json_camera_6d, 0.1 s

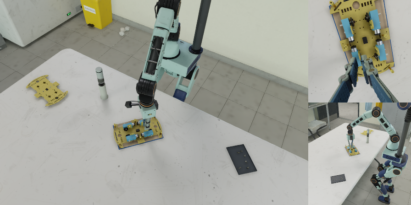R -39 111 1174, -4 63 78, -30 -75 59, 13. Base. Camera 1830, 3 -63 -77
{"arm": {"position": [-0.039, 0.111, 1.174], "rotation": [-0.952, 0.213, -0.221, -0.305, -0.748, 0.590], "gripper": 0.013}, "base": [0.000, 0.000, 0.000]}

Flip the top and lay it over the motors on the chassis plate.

{"arm": {"position": [-0.039, 0.112, 1.174], "rotation": [-0.951, 0.213, -0.222, -0.305, -0.747, 0.590], "gripper": 0.013}, "base": [0.000, 0.006, 0.000]}
